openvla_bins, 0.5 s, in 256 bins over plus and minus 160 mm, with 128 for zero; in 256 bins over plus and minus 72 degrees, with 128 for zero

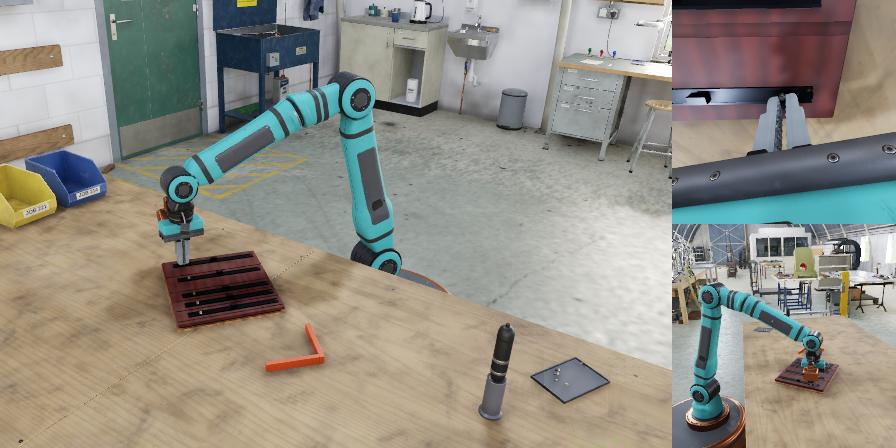R -427 98 1667, -6 90 42, -83 19 -53, 6. Base. Camera 858, 5 -90 -43

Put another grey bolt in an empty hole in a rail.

134 128 128 124 209 166 15 128 128 128
